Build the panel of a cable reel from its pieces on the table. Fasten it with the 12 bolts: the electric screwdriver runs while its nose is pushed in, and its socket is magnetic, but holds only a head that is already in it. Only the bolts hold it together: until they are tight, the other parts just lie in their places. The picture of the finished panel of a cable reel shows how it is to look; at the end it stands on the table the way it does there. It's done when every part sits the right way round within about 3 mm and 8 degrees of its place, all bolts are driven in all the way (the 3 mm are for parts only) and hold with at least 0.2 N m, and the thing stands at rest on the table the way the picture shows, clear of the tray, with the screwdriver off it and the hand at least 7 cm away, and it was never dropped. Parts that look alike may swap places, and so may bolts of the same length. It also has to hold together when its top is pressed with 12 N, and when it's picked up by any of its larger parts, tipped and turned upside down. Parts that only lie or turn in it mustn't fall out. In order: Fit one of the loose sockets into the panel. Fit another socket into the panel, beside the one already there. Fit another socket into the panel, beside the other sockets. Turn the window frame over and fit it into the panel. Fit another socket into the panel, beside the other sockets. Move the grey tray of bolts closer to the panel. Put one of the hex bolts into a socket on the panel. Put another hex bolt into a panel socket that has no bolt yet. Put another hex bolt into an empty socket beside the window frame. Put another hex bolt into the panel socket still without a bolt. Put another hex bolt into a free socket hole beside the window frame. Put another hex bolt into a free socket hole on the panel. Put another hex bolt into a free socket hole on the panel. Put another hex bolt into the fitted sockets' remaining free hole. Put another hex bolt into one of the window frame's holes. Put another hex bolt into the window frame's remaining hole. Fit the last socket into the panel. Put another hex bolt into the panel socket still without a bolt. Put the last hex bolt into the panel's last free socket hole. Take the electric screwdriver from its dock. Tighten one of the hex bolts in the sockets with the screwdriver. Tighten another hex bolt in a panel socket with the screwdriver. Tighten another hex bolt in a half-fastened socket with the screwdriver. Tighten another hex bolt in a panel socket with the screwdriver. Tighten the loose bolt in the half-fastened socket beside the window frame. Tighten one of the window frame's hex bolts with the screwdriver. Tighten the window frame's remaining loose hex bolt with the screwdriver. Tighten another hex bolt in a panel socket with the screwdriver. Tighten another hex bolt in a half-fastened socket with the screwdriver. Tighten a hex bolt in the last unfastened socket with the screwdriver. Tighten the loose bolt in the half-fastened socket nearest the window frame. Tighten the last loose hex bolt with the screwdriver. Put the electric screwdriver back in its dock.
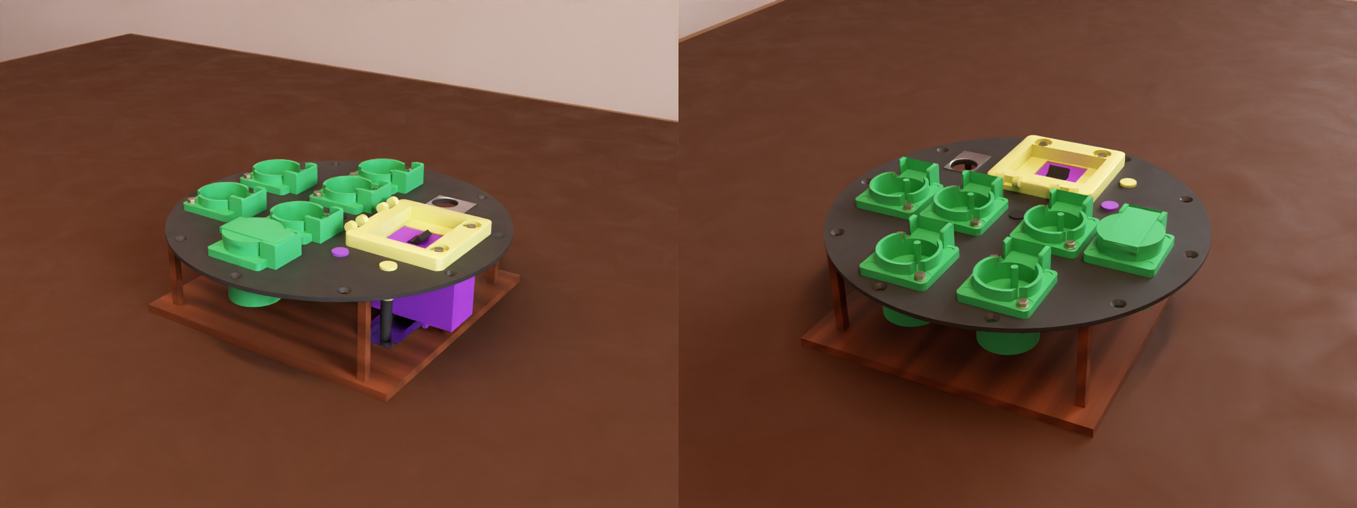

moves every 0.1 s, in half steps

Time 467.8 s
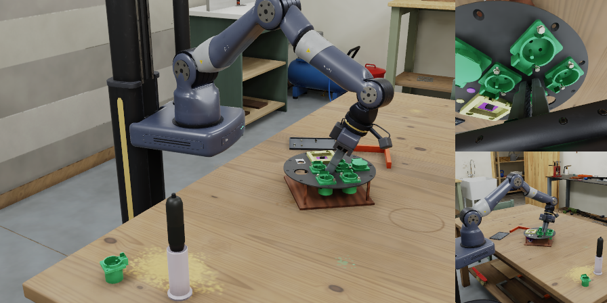C522 R558643574461591515464499407006e527546614

hold
hold
hold
hold
hold
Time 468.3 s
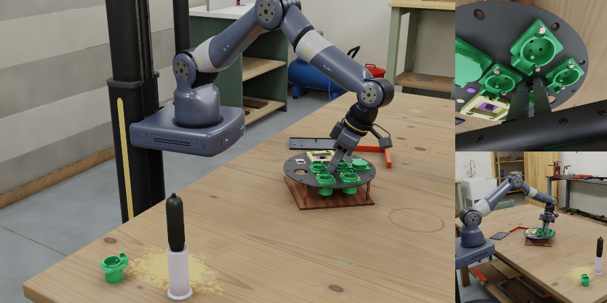C522 R558643574461591515464499407010e527546614

hold
hold
hold
hold
hold
hold
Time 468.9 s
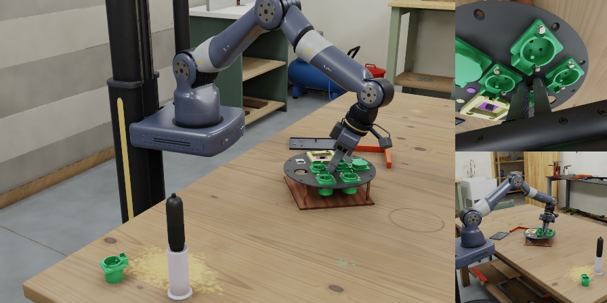C522 R558643574461591515464499407010e527546614

hold
hold
hold
hold
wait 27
R499494502
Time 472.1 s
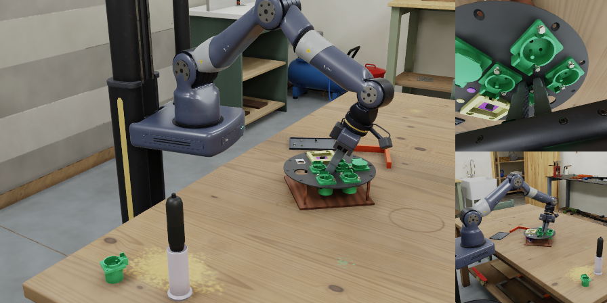C522 R558643574461591515464499407010e527546614

R499478504503500500500
R497460513505494497503
R495456540517482489500
R496462570531470482500
R496480588538464477500
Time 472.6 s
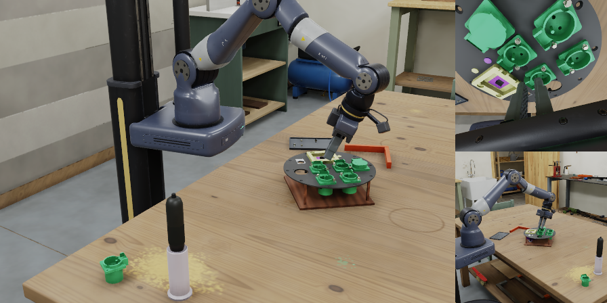C522 R558634582465591522476514404013e523538618

R495496595540460474500
R494504597540458468500
R493508599540458465500
R492508600538460464500
R493510599537462463500
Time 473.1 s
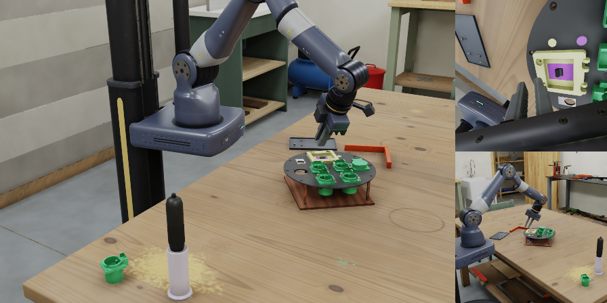C522 R556635609479587544522548415013e518530625

R493510599536462460500
R494510600535462456500
R493510601531464453500
R492512600531464453500
R492512600530466452500
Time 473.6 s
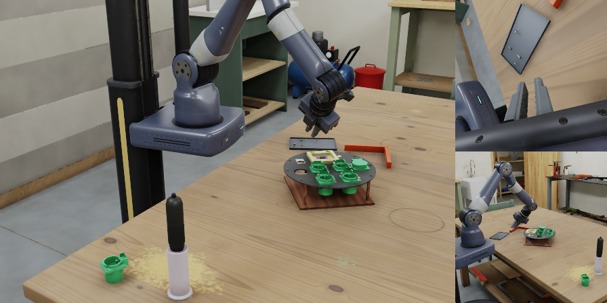C522 R555638636493576565569551448013e518527629

R491512597527468449500
R491512597527470447500
R493518596525472448500
R495528593523474448500
R495536580519480453500
